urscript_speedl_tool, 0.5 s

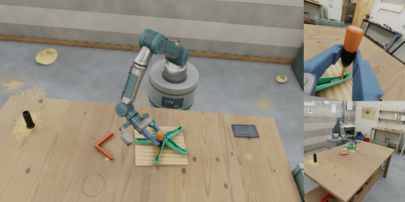R 92 1114 837, 70 25 -67, -69 0 -73, 31. Base. Camera 1283, 4 70 71, 100 -6 0

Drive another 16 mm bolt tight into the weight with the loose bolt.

speedl(in_tool([-0.003, 0.000, 0.000, 0.00, 0.00, 0.00]), a=5)
rq_move(193)
set_base([0.000, 0.000, 0.000])
